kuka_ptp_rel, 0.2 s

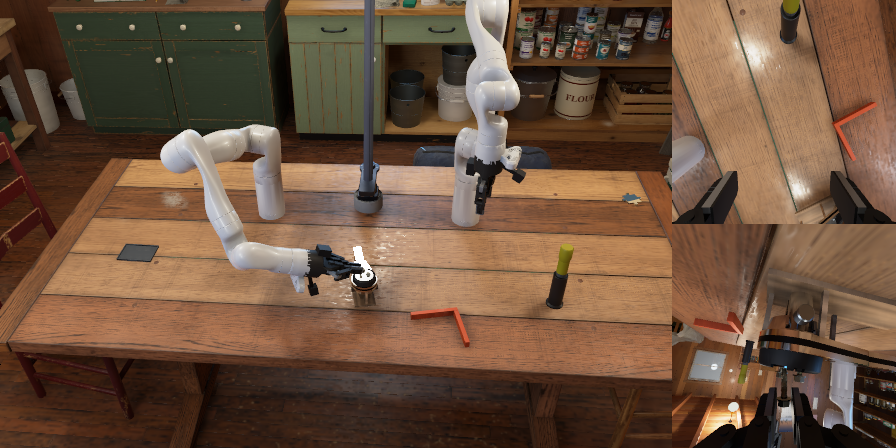R joints -17 67 -38 93 -41 55 -35, 472 -9 880, -30 89 -34, -91 -37 -16, 13. L joints 33 1 36 109 -1 70 -69, 369 341 1051, 0 0 -100, 96 -29 0, 81. Camera 1814 136 2060, -79 -11 -60, -11 99 -4

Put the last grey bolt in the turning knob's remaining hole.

R: PTP_REL {A1 -0.09, A2 0.24, A3 -0.05, A4 0.07, A5 -0.04, A6 -0.12, A7 0.33}
R: GRIP(7.0)
